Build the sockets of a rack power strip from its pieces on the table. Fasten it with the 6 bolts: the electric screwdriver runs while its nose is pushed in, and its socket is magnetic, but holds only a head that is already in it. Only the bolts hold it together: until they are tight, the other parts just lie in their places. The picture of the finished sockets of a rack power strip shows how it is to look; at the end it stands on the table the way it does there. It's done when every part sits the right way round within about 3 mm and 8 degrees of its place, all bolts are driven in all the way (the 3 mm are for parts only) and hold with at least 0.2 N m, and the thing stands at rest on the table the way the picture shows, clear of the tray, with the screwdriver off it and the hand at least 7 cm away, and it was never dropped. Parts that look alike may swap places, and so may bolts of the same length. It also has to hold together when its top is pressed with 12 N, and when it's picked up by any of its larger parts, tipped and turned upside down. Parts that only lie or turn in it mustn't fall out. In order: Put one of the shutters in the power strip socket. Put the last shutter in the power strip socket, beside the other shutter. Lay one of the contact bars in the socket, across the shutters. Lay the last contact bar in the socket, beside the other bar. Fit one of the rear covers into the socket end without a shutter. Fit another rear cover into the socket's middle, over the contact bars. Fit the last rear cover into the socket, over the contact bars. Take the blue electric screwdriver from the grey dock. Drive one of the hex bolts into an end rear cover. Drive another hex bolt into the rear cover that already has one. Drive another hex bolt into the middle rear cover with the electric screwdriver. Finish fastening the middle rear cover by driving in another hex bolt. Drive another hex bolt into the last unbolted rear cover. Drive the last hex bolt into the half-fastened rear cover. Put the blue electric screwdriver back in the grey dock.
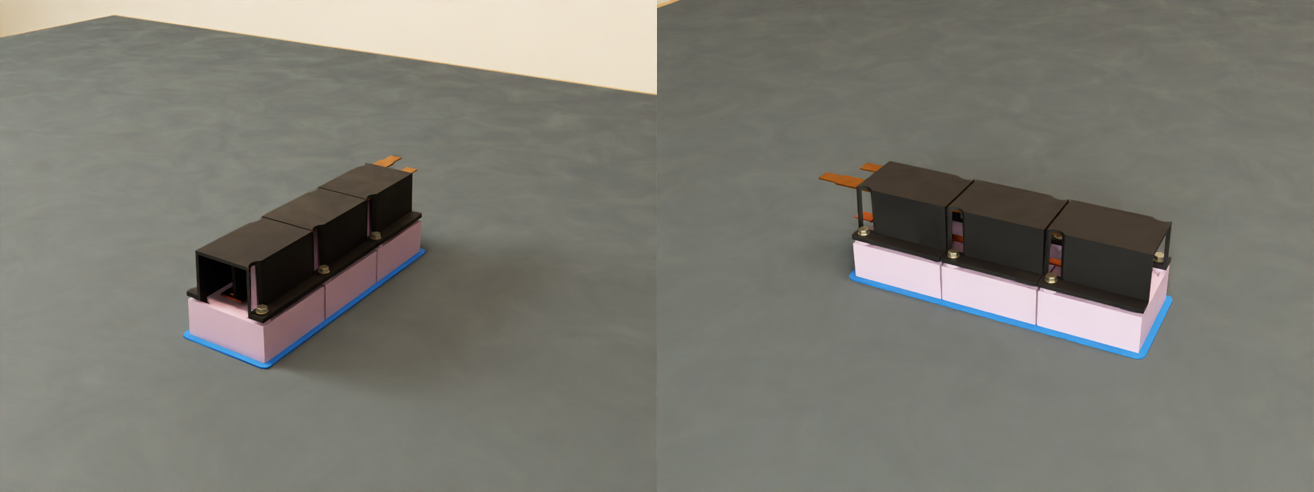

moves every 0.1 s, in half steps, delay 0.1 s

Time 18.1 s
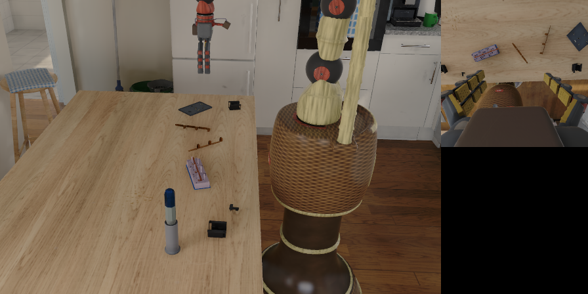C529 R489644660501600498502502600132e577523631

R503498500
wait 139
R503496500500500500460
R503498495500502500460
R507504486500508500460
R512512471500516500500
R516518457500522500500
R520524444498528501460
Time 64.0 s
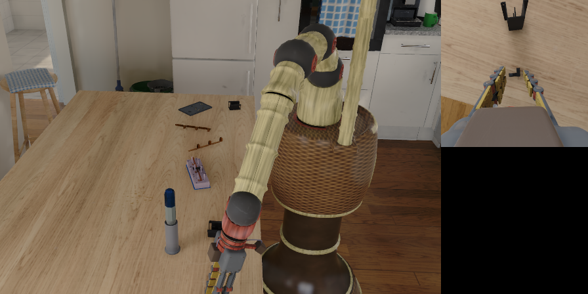C529 R504724451476597491467501594043e557591533

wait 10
R503498503500500500503
R503502503499500498503
R503508503499502498503
R503512503500502500503
R504514502500500500503
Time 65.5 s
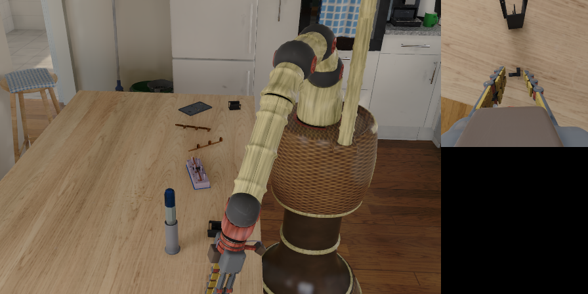C529 R504726452477597491468501595047e556593532

R504512502500500500495
R503510503
R503506503
R501502502500500500506
hold
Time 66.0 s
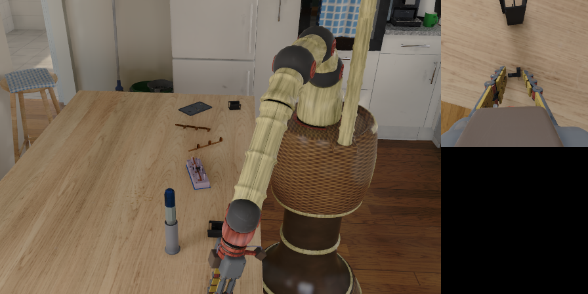C529 R504729452477597491468501595042e556595531

hold
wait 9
R503498503
R501500502
R501500502
R501500502
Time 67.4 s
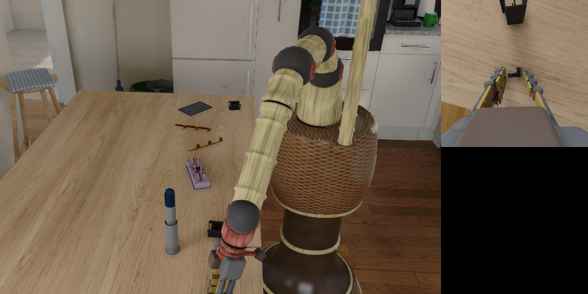C529 R504730452477597491468501595042e556596531

R501496502
hold
hold
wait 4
R501496502498500501484
hold
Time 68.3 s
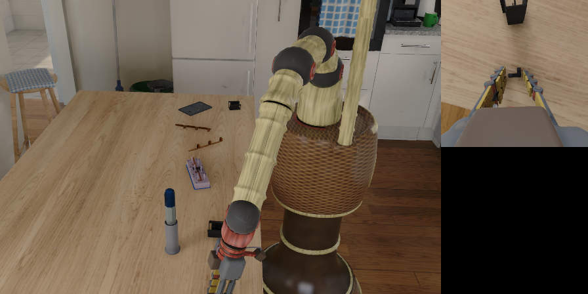C529 R504730451477597491468502595042e556595531

hold
hold
hold
R503496503
hold
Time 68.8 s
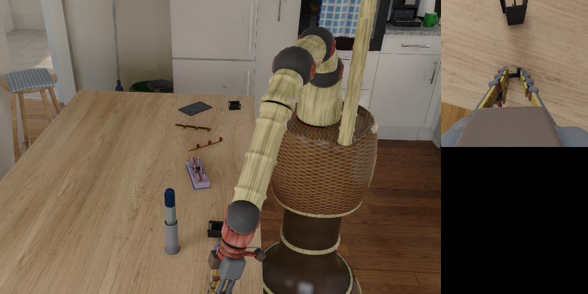C529 R504730452477597491468502595029e556595531

R503496503500500500496
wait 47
R501492502
R501488502
R500476503500502500500
R499462508500504497500
R496444514500504494500
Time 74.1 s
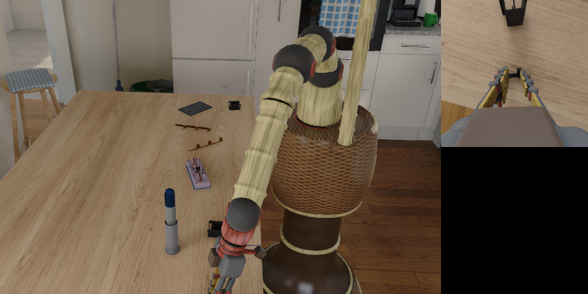C529 R504726452478597491469502595029e556592532

R493428519501506492500
R490416529502510490500
R489406533502514487500
R490404537503516485500
R490406537503516482500
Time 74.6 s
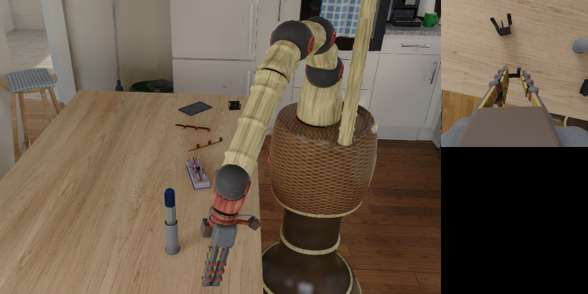C529 R501703460488599494480504598029e554577541

R488410539502516480500
R485410541500520479500
R484414550501522476500
R479418559499524474500
R475424566497528471500
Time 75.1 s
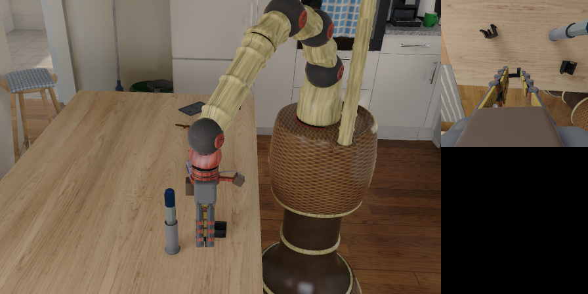C529 R497683471505600494498506600029e548565552

R474434569496530467500
R473444573494532465500
R472452581492532465500
R471460587487534466500
R474472590486536468500
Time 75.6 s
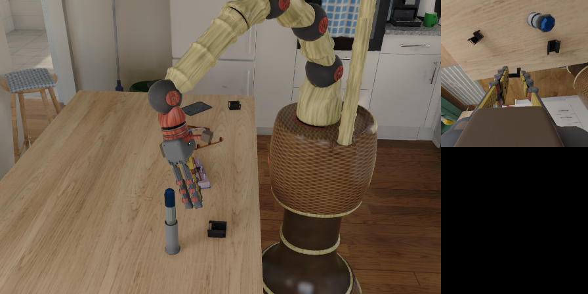C529 R490670491530593481529510595029e539557568

R473484589484534466500
R473496583481534469500
R474508577481534471500
R476516577481532474500
R479526578479530476500
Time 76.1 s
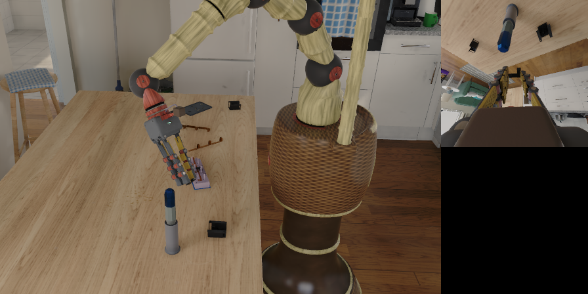C529 R483670512544577454560513579029e529556586

R481534576478530477500
R482544575478530480500
R485550575477528482500
R488558573476528484500
R490564566476528487500
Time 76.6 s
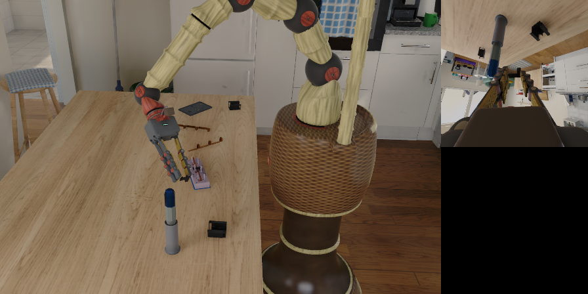C529 R478683532541556428581514557029e518565601

R491570560477526488500
R491574555480524488500
R492580549482522491500
R492586543482518494500
R493588538483518496500
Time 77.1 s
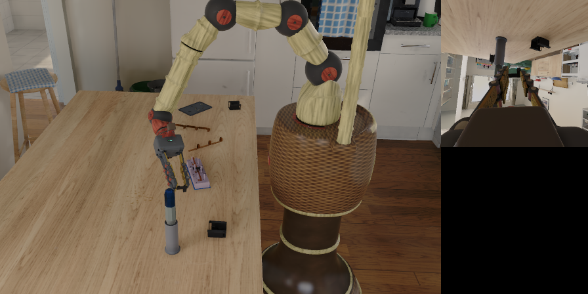C529 R475704545529537412592515536029e505585612

R496588532486516496500
R499582530487514498500
R499572527489512496500
R498558523493510498500
R499544514494508500500
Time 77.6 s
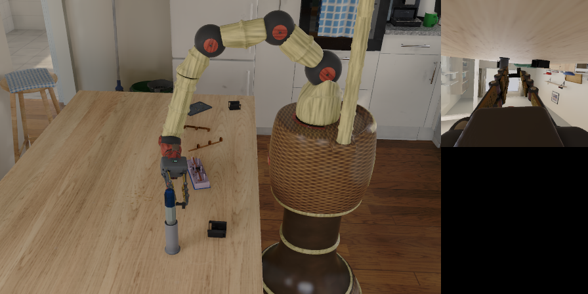C529 R474726552519526405596514523029e498608619

R501528507
R501516504
R500504503
R501500502
R501498502
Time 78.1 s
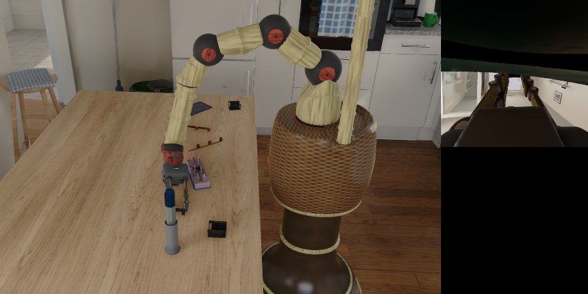C529 R474731553517525405597515521029e497613620

R501498502
hold
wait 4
R500496503
R500496506
R499496508
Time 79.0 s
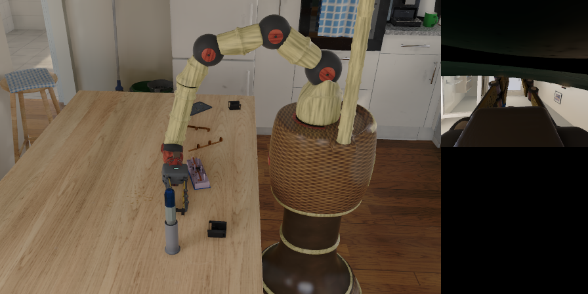C529 R473731553517525405597515521029e497613621

R502496509500500500514
R502496509500500500511
R501496507
R501496507498500501500
R500496506
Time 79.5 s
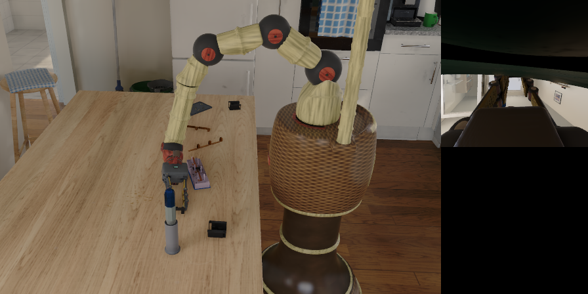C529 R473731555517525405597515521033e497613622

R501498504
hold
hold
hold
R501496502
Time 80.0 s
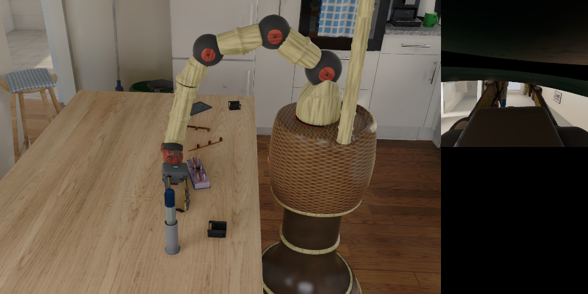C529 R473731555517524405597515521040e497614622

hold
hold
R501494502502500499500
R501490502507500499500
R501484502517500499500
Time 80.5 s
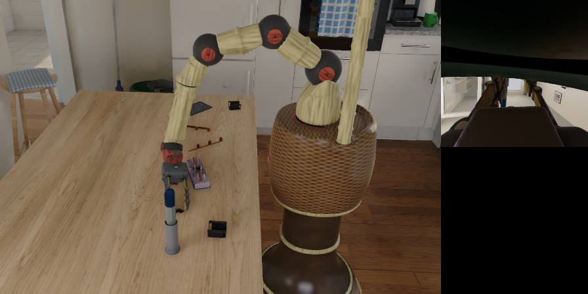C529 R473730555517526405597514521040e497612622

R506480500529502497500
R506474500535502494500
R504474502537502495500
R500478503532500494500
R500484503523500496500
